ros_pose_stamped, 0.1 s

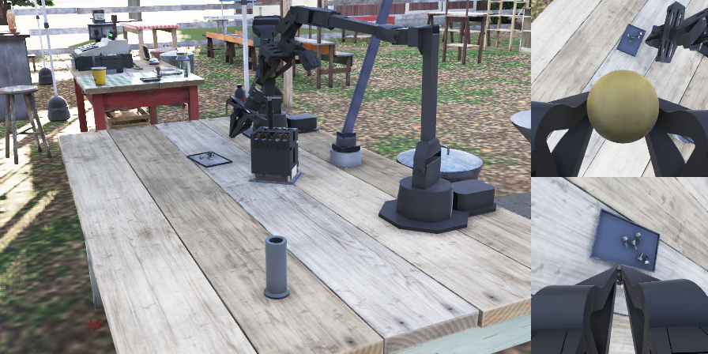R 309 -200 85, 50 -17 -85, 38 -84 39, 4. L 289 57 298, 24 -45 -86, -87 -50 2, 35. Camera 897 1484 525, -36 -88 -31, -92 39 -2
right_pose: {position: {x: 0.3091, y: -0.2002, z: 0.0854}, orientation: {x: 0.931, y: 0.242, z: 0.228, w: 0.148}}
right_gripper: {position: 0.0038}
left_pose: {position: {x: 0.2889, y: 0.0568, z: 0.2981}, orientation: {x: 0.835, y: -0.482, z: 0.225, w: 0.140}}
left_gripper: {position: 0.0354}

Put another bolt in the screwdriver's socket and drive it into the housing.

right_pose: {position: {x: 0.3004, y: -0.1890, z: 0.0961}, orientation: {x: 0.863, y: 0.391, z: 0.256, w: 0.189}}
right_gripper: {position: 0.0000}
left_pose: {position: {x: 0.2889, y: 0.0568, z: 0.2980}, orientation: {x: 0.835, y: -0.482, z: 0.225, w: 0.141}}
left_gripper: {position: 0.0251}
